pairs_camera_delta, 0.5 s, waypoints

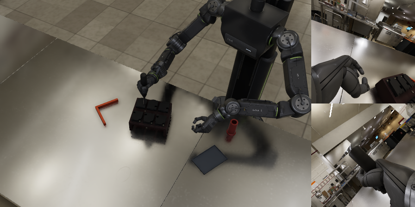R -45 -50 1461, 17 72 -68, -98 4 -21, 0, tips 30 53 86, 17 30 59, 5 29 59, -7 26 55, -18 25 53. L 173 100 1468, -79 6 62, 29 -84 45, 3, tips 14 -28 90, 15 -51 92, 5 -37 62, -8 -34 55, -18 -33 50. Base. Camera 1326, 0 -65 -76

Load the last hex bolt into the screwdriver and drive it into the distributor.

R: position x=+1 y=+6 z=+6 rotation rx=+0.2 ry=-0.1 rz=+0.0 thumb thumb_x=-1 thumb_y=+2 thumb_z=-1 index index_x=+1 index_y=+8 index_z=-11 middle middle_x=+0 middle_y=+9 middle_z=-10 ring ring_x=-1 ring_y=+12 ring_z=-11 little little_x=-1 little_y=+10 little_z=-15 | L: position x=+0 y=+0 z=+0 rotation rx=+0.0 ry=+0.0 rz=+0.0 grip=-1 thumb thumb_x=+0 thumb_y=+0 thumb_z=+0 index index_x=+0 index_y=+0 index_z=+0 middle middle_x=+0 middle_y=+0 middle_z=+0 ring ring_x=+0 ring_y=+0 ring_z=+0 little little_x=+1 little_y=+0 little_z=+0 | base forward=+0 left=+0 turn_left=+0.0
